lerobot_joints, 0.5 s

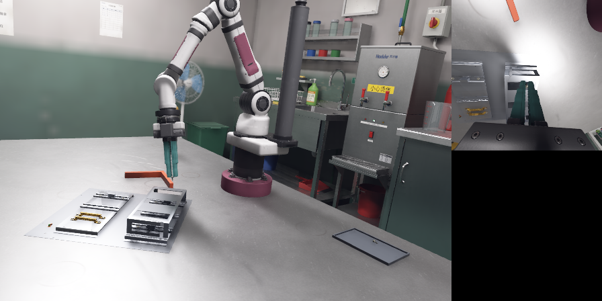R joints 6 22 130 17 39 -93, 294 32 90, -2 26 -96, -79 58 18, 5. Camera 711 862 376, -57 -79 -22, -82 56 10
{"j1.pos": 6.1, "j2.pos": 21.9, "j3.pos": 129.9, "j4.pos": 17.5, "j5.pos": 39.0, "j6.pos": -92.6, "grip.pos": 6}

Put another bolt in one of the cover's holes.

{"j1.pos": 9.3, "j2.pos": 27.8, "j3.pos": 132.9, "j4.pos": 30.6, "j5.pos": 21.0, "j6.pos": -108.5, "grip.pos": 0}
